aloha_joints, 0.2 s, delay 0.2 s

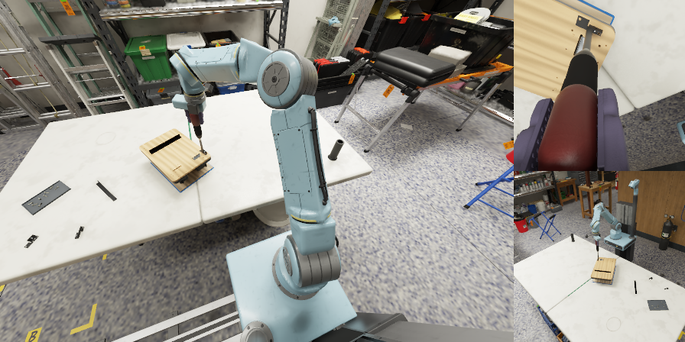R joints 10 36 46 78 -49 83 -142, 610 174 280, 9 7 -99, -43 -90 -10, 34. Torso joints 451. Base. Camera 11 159 672, 59 -21 -78, -34 -94 0
[0.172, 0.637, 0.799, 1.356, -0.863, 1.452, -2.483, 0.47, 0.451, 0.000, 0.000, 0.000]

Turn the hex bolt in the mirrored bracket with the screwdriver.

[0.192, 0.652, 0.825, 1.346, -0.860, 1.453, -2.584, 0.35, 0.451, 0.000, 0.000, 0.000]
